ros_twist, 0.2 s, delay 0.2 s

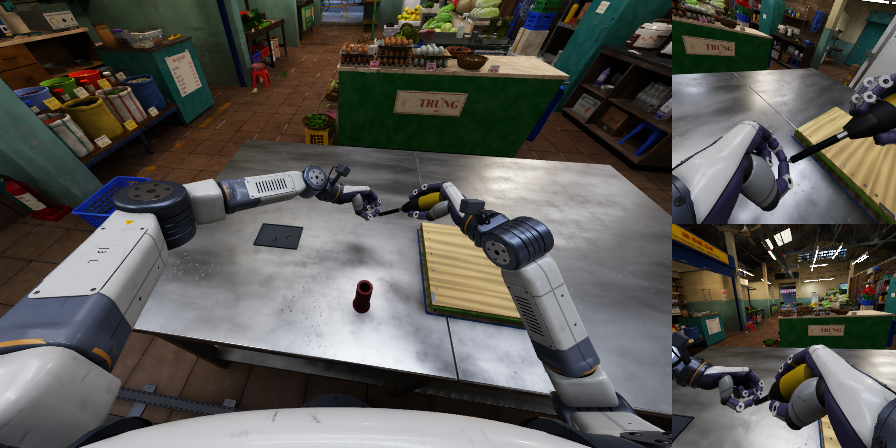R 531 -193 225, 44 61 -66, 90 -29 34, 27, tips 16 24 124, 24 65 125, 6 67 125, -10 43 56, -22 42 51. L 588 -120 125, -47 -61 -64, -82 57 5, 0, tips 18 -41 105, 19 -54 107, 7 -45 65, -10 -42 57, -22 -41 52. Base. Head 0 48. Camera 130 0 602, 67 0 -74, 0 -100 0

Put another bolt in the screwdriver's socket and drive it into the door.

right_twist: {linear: {x: 0.000, y: 0.000, z: 0.000}, angular: {x: 0.00, y: 0.00, z: 0.00}}
right_gripper: {position: 0.012}
right_thumb: {thumb_x: 0.000, thumb_y: 0.000, thumb_z: 0.000}
right_index: {index_x: 0.000, index_y: 0.000, index_z: 0.000}
right_middle: {middle_x: 0.000, middle_y: 0.000, middle_z: 0.000}
right_ring: {ring_x: 0.000, ring_y: 0.000, ring_z: 0.000}
right_little: {little_x: 0.000, little_y: 0.000, little_z: 0.000}
left_twist: {linear: {x: -0.001, y: -0.006, z: 0.000}, angular: {x: 0.00, y: 0.00, z: 0.00}}
left_gripper: {position: 0.000}
left_thumb: {thumb_x: 0.000, thumb_y: 0.000, thumb_z: 0.000}
left_index: {index_x: 0.000, index_y: 0.000, index_z: 0.000}
left_middle: {middle_x: 0.000, middle_y: 0.000, middle_z: 0.000}
left_ring: {ring_x: 0.000, ring_y: 0.000, ring_z: 0.000}
left_little: {little_x: 0.000, little_y: 0.000, little_z: 0.000}
cmd_vel: {linear: {x: 0.000, y: 0.000}, angular: {z: 0.00}}
head: {pan: 0.00, tilt: 0.00}
